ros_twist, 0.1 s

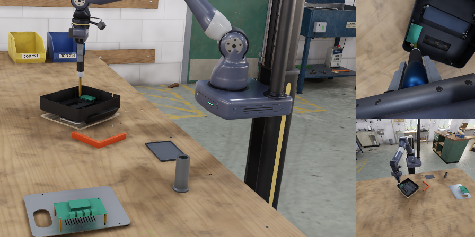R 592 -246 204, 1 -1 -100, 33 94 0, 35. Base. Camera 1029 1664 664, -39 -86 -33, -92 39 8

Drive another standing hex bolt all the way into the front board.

twist: {linear: {x: 0.000, y: 0.000, z: 0.000}, angular: {x: 0.00, y: 0.00, z: 0.00}}
gripper: {position: 0.000}
cmd_vel: {linear: {x: 0.000, y: 0.000}, angular: {z: 0.00}}
